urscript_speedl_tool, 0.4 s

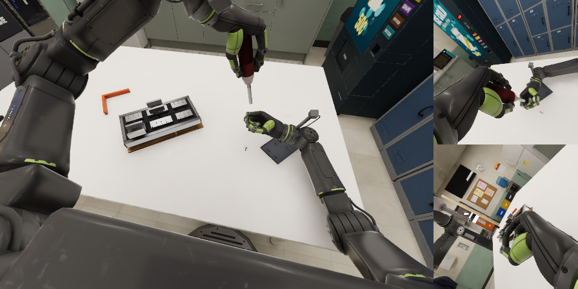R 95 418 365, -91 -17 -38, -39 1 92, 0, tips 18 40 106, 19 52 107, 7 45 63, -10 43 56, -22 42 51. L 74 218 366, 21 98 -1, -87 18 -46, 26, tips 14 -24 124, 24 -64 126, 6 -66 125, -10 -43 56, -22 -42 51. Base. Head 12 56. Camera 561, 0 83 56, 100 0 0

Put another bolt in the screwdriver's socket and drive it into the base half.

speedl(in_tool([0.002, 0.002, 0.004, -0.01, 0.04, -0.02]), a=5) # right
rq_move(255) # right
set_thumb([0.000, 0.000, 0.000]) # right
set_index([0.000, 0.000, 0.000]) # right
set_middle([0.000, 0.000, 0.000]) # right
set_ring([0.000, 0.000, 0.000]) # right
set_little([0.000, 0.000, 0.000]) # right
speedl(in_tool([0.000, 0.000, 0.000, 0.00, 0.00, 0.00]), a=5) # left
rq_move(225) # left
set_thumb([0.000, 0.000, 0.000]) # left
set_index([0.000, 0.000, 0.000]) # left
set_middle([0.000, 0.000, 0.000]) # left
set_ring([0.000, 0.000, 0.000]) # left
set_little([0.000, 0.000, 0.000]) # left
set_base([0.000, 0.000, 0.000])
set_head([0.00, 0.00])
